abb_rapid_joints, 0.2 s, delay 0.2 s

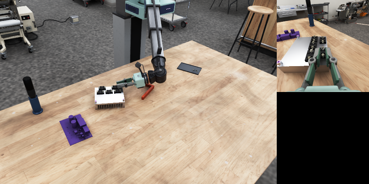R joints 36 69 196 196 -81 -81 -70, 582 -659 63, -49 -85 -20, -86 50 0, 14. Torso joints 685. Base. Camera 1339 -1187 723, -59 52 -61, 64 77 4
MoveAbsJ [36.0,68.9,196.4,196.4,-80.6,-80.7,-70.2], vmax, fine, tool0;
g_MoveTo 13.6;
Set_torso [685.0];
Set_base [0.0,0.0,0.0];

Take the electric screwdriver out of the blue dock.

MoveAbsJ [36.0,69.3,195.1,195.1,-80.5,-80.7,-70.6], vmax, fine, tool0;
